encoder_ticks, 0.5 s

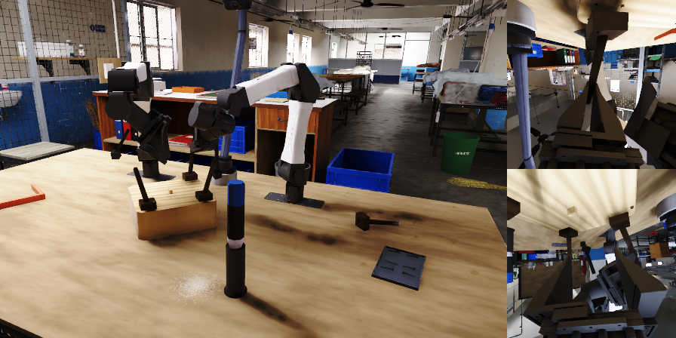R joints 31 19 75 79 40 -87, 330 -19 938, -34 69 -64, -87 -48 -7, 75. L joints 36 -7 115 50 22 -82, 220 11 939, -43 -83 -35, 82 -52 24, 11. Camera 1135 604 1220, -88 -37 -30, -39 92 2
2401,2267,2906,2950,2505,1059,75,2455,1969,3359,2620,2300,1113,11

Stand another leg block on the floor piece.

2401,2267,2905,2950,2505,1059,75,2459,1966,3383,2588,2298,1118,1
